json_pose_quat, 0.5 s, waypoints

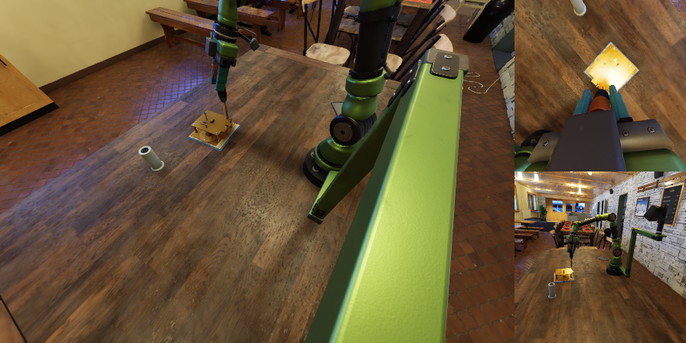R 425 53 225, 17 30 -94, 87 -50 0, 34. Camera 19 441 534, 30 -46 -83, -84 -55 0
{"arm": {"position": [0.425, 0.053, 0.225], "rotation": [0.088, -0.852, -0.493, -0.153], "gripper": 0.034}}

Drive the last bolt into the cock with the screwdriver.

{"arm": {"position": [0.414, 0.081, 0.221], "rotation": [0.090, -0.853, -0.493, -0.150], "gripper": 0.000}}
